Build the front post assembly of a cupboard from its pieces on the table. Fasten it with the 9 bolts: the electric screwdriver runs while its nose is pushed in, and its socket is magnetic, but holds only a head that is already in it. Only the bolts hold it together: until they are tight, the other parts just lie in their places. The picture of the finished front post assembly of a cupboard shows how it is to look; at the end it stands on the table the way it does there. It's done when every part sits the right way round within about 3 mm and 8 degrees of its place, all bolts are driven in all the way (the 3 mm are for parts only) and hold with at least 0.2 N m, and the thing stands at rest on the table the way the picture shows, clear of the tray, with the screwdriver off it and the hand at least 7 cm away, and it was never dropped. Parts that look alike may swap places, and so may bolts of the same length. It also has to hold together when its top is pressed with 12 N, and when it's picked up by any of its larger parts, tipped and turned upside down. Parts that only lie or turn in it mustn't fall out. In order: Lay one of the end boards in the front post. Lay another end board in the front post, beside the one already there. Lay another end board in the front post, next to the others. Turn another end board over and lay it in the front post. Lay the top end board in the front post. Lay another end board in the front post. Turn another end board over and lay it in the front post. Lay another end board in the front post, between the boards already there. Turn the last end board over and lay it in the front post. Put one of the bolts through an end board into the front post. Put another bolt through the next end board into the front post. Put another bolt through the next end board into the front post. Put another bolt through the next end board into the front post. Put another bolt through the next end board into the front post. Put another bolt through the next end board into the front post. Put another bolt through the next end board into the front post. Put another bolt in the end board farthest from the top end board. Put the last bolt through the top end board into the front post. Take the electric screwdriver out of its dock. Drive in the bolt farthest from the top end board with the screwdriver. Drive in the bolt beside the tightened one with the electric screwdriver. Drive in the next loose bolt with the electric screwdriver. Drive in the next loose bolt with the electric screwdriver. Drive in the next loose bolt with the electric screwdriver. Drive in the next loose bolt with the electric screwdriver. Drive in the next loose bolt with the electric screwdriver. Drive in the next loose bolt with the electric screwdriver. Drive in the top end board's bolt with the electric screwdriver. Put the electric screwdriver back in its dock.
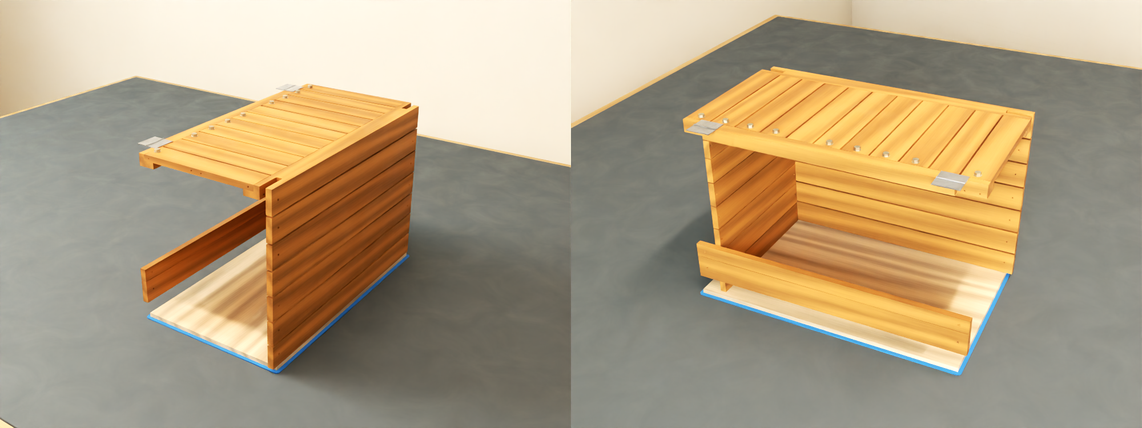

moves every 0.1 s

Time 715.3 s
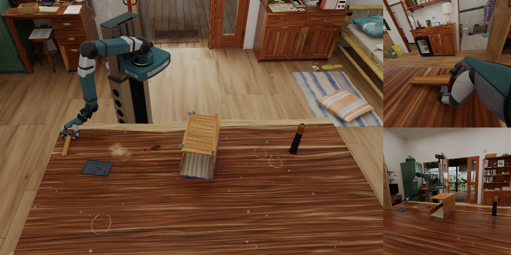C544 R321817553498566425400499502012t518528606i517566608m506543571e364699607

R498505501507498499500t499494500i499506500
R499504501t499493500i499507500m500500502
R499502502t499495500
R499501505t498494500i499506500m500500502
R499500507500501500500t499495500m500500502
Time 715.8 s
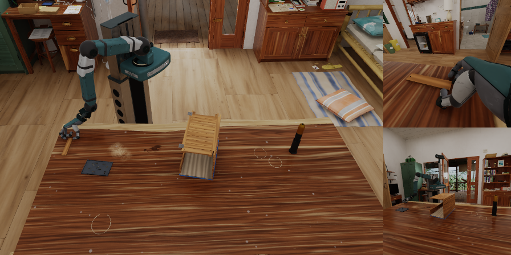C544 R320819555499570428400500502024t516519606i516575608m506543573e364699607

R500499511500501500500
R500498514500502500500
R500498510
hold
hold
hold
